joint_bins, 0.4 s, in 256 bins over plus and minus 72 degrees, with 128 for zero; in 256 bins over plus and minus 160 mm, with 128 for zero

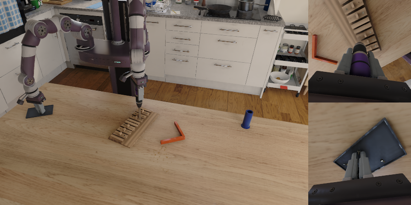R joints 18 58 15 82 3 29 161, 464 -315 17, -7 5 -100, -4 -100 -5, 7. L joints 15 18 26 102 0 34 113, 413 285 184, 0 0 -100, -78 -62 0, 35. Torso joints 712. Base. Camera 1397 602 876, -79 -19 -58, -23 97 0

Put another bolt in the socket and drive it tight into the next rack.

128 127 128 129 129 127 127 1 128 128 128 128 128 128 128 70 128 128 128 128
